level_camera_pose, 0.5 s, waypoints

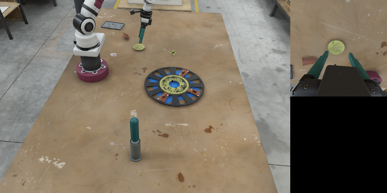R -27 733 1284, -21 97 -8, 4 -8 -100, 69. Camera 1563, 0 69 72, 100 0 0
R493683571479597492504492400069

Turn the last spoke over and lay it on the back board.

R476682597471595493518498402073
